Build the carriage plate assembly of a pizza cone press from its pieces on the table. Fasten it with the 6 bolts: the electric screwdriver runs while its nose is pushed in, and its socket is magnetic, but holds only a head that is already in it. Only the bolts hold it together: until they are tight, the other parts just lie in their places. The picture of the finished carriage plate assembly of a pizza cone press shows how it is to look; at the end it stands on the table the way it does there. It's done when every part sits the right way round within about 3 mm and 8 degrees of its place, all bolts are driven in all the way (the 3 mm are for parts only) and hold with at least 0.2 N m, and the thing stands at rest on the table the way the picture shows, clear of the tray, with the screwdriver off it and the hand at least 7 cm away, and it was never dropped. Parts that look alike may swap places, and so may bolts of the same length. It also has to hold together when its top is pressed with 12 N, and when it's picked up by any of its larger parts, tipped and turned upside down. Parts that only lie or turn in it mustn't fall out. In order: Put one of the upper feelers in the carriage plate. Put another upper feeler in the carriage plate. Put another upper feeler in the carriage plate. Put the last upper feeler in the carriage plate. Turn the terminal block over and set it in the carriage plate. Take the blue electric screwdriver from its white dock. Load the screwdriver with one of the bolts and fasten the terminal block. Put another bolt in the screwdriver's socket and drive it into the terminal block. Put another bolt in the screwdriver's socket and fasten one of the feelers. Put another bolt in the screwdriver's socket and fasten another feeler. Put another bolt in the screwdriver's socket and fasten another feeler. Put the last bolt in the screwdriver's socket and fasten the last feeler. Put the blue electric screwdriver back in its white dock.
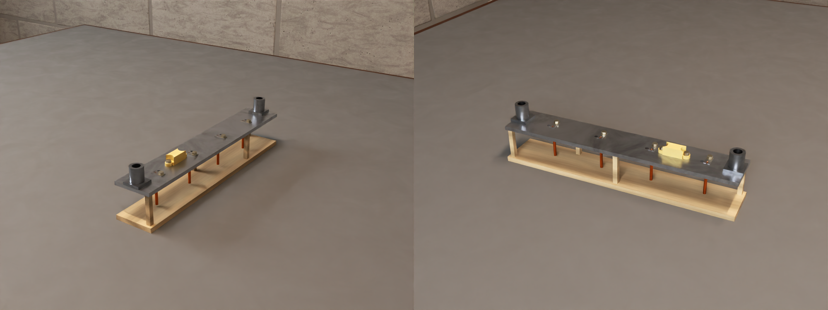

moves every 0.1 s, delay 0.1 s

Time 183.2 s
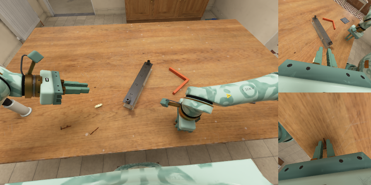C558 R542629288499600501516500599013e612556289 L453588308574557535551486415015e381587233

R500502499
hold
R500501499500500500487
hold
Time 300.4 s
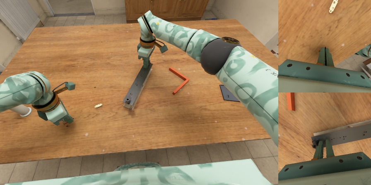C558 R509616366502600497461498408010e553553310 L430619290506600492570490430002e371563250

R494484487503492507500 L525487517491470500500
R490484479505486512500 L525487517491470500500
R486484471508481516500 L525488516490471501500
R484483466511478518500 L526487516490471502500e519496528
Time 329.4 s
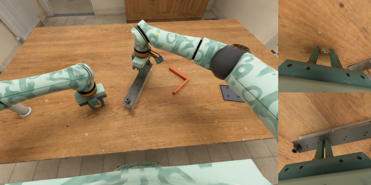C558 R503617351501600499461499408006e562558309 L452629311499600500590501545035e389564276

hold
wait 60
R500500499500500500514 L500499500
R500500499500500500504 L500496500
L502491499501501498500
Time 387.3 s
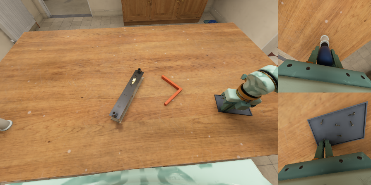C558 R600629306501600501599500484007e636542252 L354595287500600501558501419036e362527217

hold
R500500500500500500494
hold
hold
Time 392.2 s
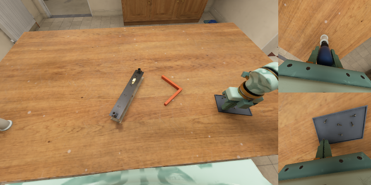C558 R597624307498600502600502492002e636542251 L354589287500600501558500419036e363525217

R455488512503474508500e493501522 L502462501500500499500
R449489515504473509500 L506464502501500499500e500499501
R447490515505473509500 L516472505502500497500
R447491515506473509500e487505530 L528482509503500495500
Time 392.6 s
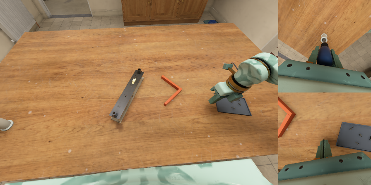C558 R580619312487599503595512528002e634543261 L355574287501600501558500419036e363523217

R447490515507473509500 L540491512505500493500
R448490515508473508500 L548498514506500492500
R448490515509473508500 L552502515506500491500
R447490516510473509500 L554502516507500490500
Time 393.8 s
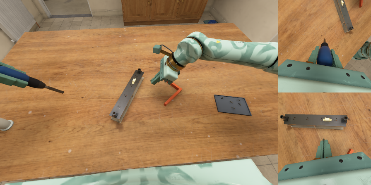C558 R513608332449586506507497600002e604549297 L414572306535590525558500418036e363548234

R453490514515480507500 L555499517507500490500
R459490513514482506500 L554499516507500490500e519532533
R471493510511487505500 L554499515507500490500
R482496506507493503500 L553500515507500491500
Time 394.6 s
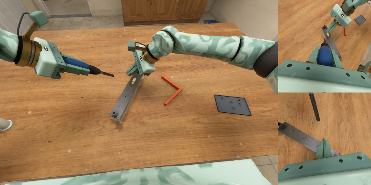C558 R488603339437577507471469590002e587552305 L457574319556573540558500419036e380573259

L516503505503500497500
L508503502
hold
L502499500500500499500
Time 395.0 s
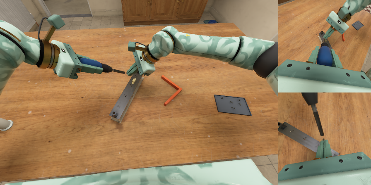C558 R488603339437577507471469591002e587552305 L465576322560568542558500418036e386578262

hold
L500499499
hold
hold
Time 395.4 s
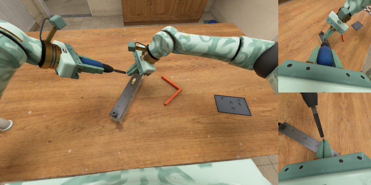C558 R488603339437577507471469591002e587552305 L465576322560568542558499418036e386579262

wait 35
R500498499
R499497499
R498497498
R498496497
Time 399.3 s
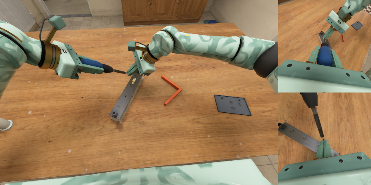C558 R488602339437577507471469591002e587552305 L465576322560568542558499418036e386579262

R498496496
R498497497
R498498498
R499498498
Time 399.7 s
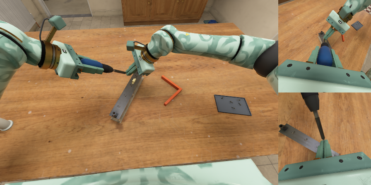C558 R487601338437577507471469591002e587551306 L465576322560568542558499418036e386579262

R499497498 L500499500500499499500
L500499500494492495500
L500499500487484490500
L501500500483480488500
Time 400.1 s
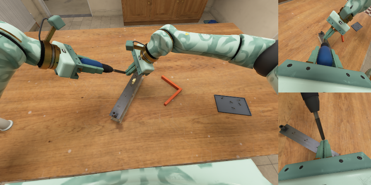C558 R487601338437578507472469591002e587551306 L465576322561567542561495421036e386578262

L501500500482479488500
L501500500482479488500e500500501
L500500500482479488500
L500500500483479488500
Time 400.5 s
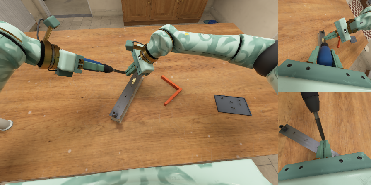C558 R487601338437578507472469591002e587551306 L465575322560568542577465446036e385577262

L500500500483479488500
L500500500483479488500
L501499500484481489500
hold
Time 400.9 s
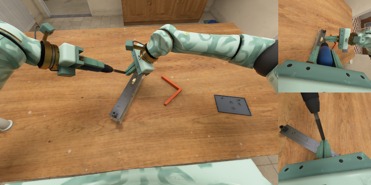C558 R487601338437578507472469591002e587551306 L465575323560568543579441482036e384576261

L500499499499498499500
L500499499502501501500
hold
hold
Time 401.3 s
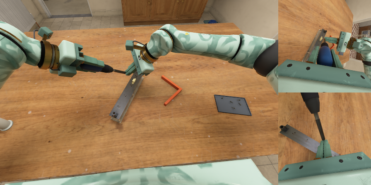C558 R487601338437577507471469591001e587551306 L466575323560568543577437493036e383575261

hold
hold
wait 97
R500500499500500500514
R500500499500500500509
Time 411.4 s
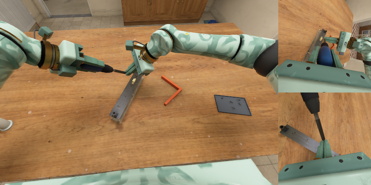C558 R487601338437577507471469591002e587551306 L466575323559568543577437492036e384575262

hold
hold
R501499500
R503497500 L499497499500501501500
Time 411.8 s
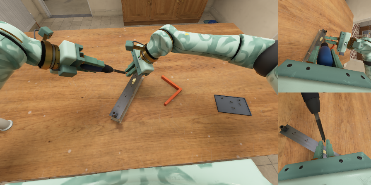C558 R487601338437577507471469591011e587551306 L466575323559568543578437492036e384575262

R508495500 L500496500499502504500
R517495498499501499500 L505495503498503508500
R527496496498503497500 L513496508497505512500
R538500494496505496500 L523498514496507517500e530477548
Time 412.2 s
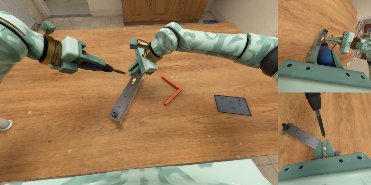C558 R492599337438578507472470591011e590550305 L467574324555574539582444491036e385572266

R546504493494507495500 L530499519494509521500
R552507492492509494500 L535500522493510522500
R554509490492510493500 L536499523492511522500
R555510489492510492500 L536500523492512521500
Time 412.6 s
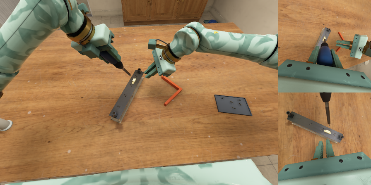C558 R511601334445583506481480596011e603547298 L480575332533591524594470483036e400559287

R555511489493510492500 L534500522491512520500e565468529
R555511489493511492500 L529503519491511518500
R555510488493511492500 L523506515492509515500
R554509488493511492500 L514508508494507511500
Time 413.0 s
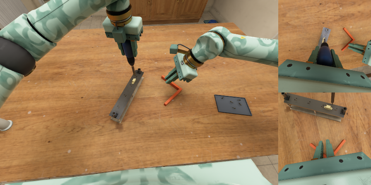C558 R534605330455589506495491599011e615545288 L493576341508599507595494470036e427545300

R554509489494511492500e522491473 L507509503496505506500
R554509489495511492500 L502507500498502502500
R554509489495511492500 L500505499
R554510489495511491500 L500502499500500500500
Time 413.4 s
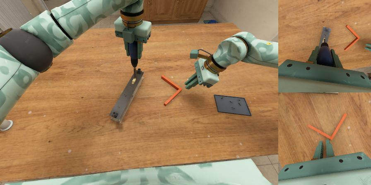C558 R557610325466594505510499599011e625543277 L496580343500600501594500465036e438543301

R554510489495512491500
R555510489496512492500
R555510489496512492500
R555509490496512491500
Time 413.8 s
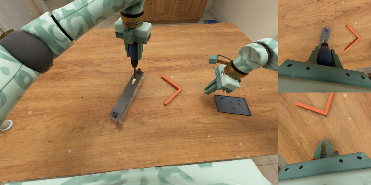C558 R580614321477597503527503596011e632541265 L496581343500600501594500465036e438543301

R555509490497512491500
R555510490498512492500
R552510490498512492500
R545511491498511492500
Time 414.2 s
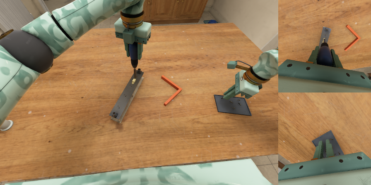C558 R603618317489599502544503590011e636541255 L496581343500600501594500465036e438543301

R535513494498509493500
R521515496499507495500
R510514498500504496500
R504511499500502498500
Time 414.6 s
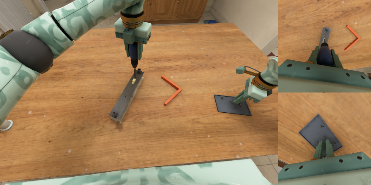C558 R615624314497600501555501583011e636541251 L496581343500600501594500465036e438543301

R501506500
hold
R499500499
hold
hold
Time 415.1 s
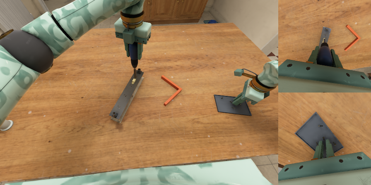C558 R616627314498600501556500583011e636541252 L496581343500600501594500465036e438543301

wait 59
R500501500
R500504500 L499499499
R500505500
R500505499 L499500500
R500504499
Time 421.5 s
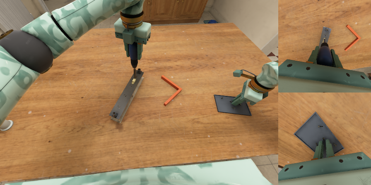C558 R616628315498600501556500583011e636542253 L495581343500600501594500465036e438544301

R500503500 L500500499
L500500499
L499501499
hold
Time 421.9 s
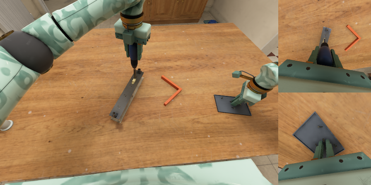C558 R616630315498600501556500583011e636542254 L495582343500600501594500465036e438544301

hold
hold
R500500499500500500489
hold
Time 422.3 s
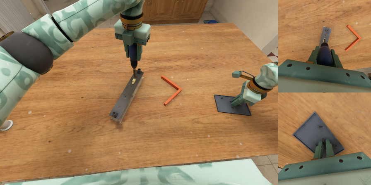C558 R616630315498600501556500583011e636542254 L495582343500600501594500465036e438544301

hold
hold
hold
hold
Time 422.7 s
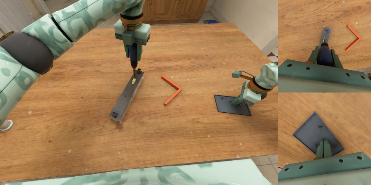C558 R616630315499600501556500583002e636542254 L495582343500600501594500465036e438544301

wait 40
L500499499
L500500499
hold
L500500500
L500500500
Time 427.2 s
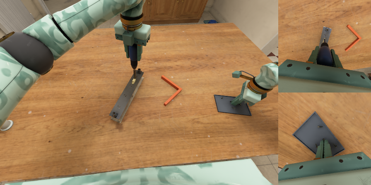C558 R616630314499600501556500583002e636542253 L495583343500600501594500465036e438545301

hold
L500500499
L500500499
hold
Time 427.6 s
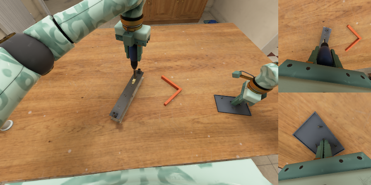C558 R616630314498600501556500583002e636542253 L495583343500600501594500465036e438545301

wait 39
R500498500 L500500500
R499495500 L500502500
R497491500501500501500 L500503500
R492487500502499502500 L499505500
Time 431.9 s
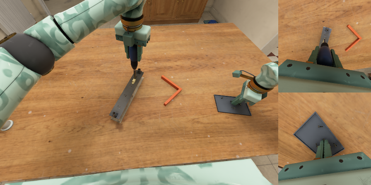C558 R616628315498600501556500583002e636542254 L495584343500600501594500465036e438545301

R483485501502499504500 L499505499
R472486502502499505500
R462490503503499507500 L500504500
R456494504503498507500
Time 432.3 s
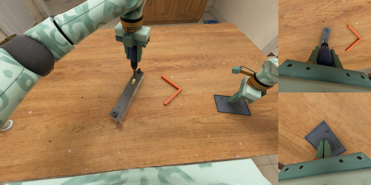C558 R607623315493600504555501584002e636541252 L495584343500600501594500465036e438546301

R454496503503498508500
R453496503504498508500
R453495503504499508500e496500514
R452496503504499508500
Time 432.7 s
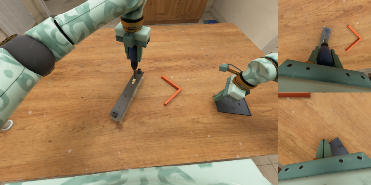C558 R588621317482598509552502585002e635542256 L495584343500600501594500465036e438546301

R452495505504498507500
R452496503504498507500
R453495503504498508500 L500504500
R453495503504499508500
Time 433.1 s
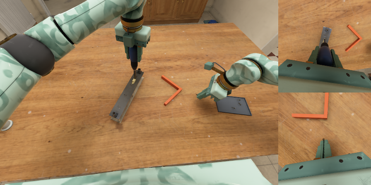C558 R567619318472595514550502586002e632543264 L495584343500600501594500465036e438545301

R453496504504499508500
R453496504504498508500
R453495504504498507500
R452495505504499507500e483507525
